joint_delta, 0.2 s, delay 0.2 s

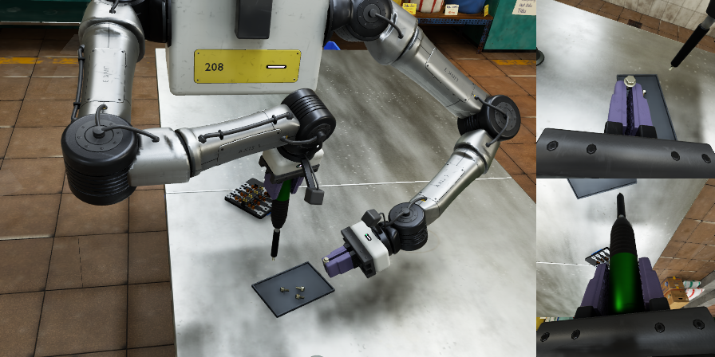R joints 77 9 -91 118 93 -94 90, 284 40 258, -25 -9 -96, 34 -94 0, 31. L joints 23 58 -67 114 -55 22 -89, 350 141 106, 17 -92 -36, -98 -18 0, 4. Torso joints 397. Base. Camera 1086 -200 867, -79 21 -58, 19 98 9

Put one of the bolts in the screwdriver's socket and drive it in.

R500499500501501500502469 L499501499502500498500496 B461500500
